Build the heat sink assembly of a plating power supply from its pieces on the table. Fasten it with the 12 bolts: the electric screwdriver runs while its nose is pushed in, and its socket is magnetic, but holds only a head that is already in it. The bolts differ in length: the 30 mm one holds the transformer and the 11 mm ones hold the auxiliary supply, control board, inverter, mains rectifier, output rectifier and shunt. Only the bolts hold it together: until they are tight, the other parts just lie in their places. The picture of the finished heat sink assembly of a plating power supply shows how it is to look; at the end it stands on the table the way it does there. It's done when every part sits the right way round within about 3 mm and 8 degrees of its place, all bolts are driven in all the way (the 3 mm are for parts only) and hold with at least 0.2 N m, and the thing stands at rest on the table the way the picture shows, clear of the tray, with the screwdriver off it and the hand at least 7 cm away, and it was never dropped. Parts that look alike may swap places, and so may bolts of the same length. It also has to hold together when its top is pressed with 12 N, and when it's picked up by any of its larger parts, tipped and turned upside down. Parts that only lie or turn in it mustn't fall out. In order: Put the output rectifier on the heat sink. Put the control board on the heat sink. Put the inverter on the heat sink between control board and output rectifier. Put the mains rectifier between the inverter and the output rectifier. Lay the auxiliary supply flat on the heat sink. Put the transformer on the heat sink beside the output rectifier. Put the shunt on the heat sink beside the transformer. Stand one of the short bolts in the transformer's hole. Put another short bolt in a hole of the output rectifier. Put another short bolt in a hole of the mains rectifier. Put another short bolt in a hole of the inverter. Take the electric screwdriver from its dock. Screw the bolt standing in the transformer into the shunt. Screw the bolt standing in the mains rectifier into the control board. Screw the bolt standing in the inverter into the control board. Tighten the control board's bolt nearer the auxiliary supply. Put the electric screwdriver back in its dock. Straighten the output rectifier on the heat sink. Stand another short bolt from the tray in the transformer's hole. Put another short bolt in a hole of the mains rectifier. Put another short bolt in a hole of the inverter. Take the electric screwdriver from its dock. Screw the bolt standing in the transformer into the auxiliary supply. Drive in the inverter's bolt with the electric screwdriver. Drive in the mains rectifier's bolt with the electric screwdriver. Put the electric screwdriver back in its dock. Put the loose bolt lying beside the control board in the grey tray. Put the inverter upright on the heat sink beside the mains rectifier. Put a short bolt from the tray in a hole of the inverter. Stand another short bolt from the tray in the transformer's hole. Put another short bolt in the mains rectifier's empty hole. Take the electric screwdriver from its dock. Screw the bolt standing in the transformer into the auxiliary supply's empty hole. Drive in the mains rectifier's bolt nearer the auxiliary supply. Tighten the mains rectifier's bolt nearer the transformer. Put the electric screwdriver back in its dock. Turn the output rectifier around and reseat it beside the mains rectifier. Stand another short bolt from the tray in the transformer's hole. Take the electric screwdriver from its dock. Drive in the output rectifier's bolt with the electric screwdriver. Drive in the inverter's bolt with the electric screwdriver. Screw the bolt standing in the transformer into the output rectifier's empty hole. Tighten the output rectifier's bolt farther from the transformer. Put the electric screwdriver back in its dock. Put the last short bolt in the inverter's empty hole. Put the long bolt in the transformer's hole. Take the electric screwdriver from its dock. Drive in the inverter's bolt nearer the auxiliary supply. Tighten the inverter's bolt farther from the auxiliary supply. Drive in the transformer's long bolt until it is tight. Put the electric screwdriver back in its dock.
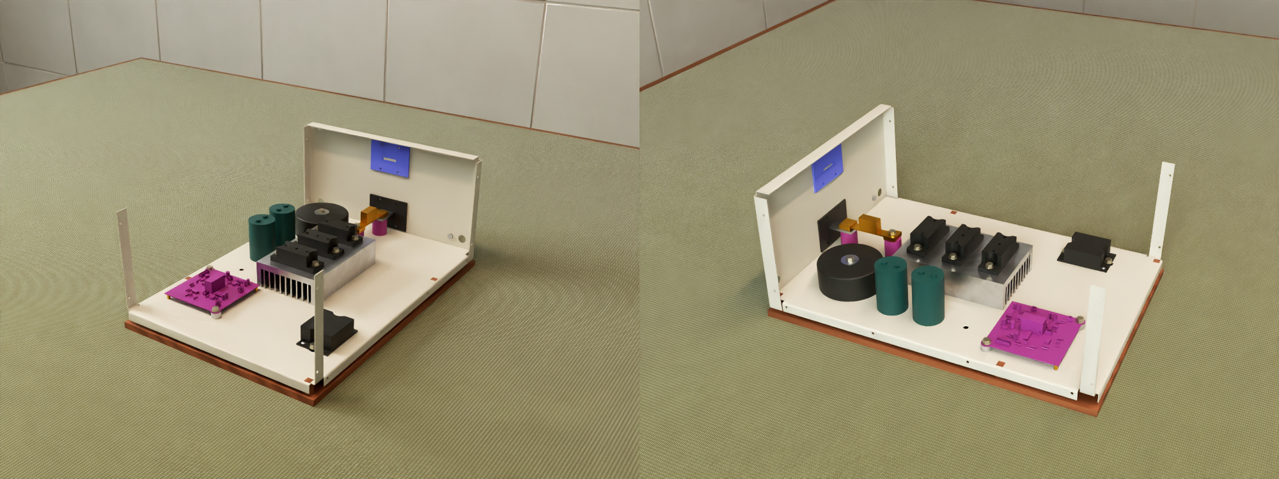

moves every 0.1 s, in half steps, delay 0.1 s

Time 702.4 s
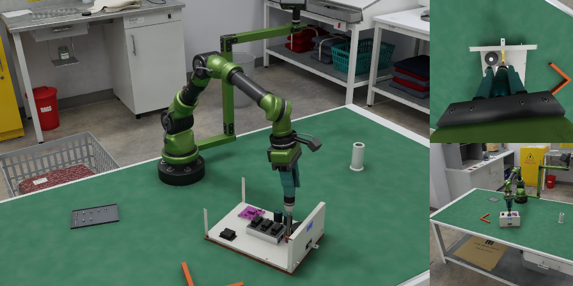C527 R546676525517598493456501410031e492610593

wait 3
R500504500
R500510500
R500514500
R500516500
R500516500
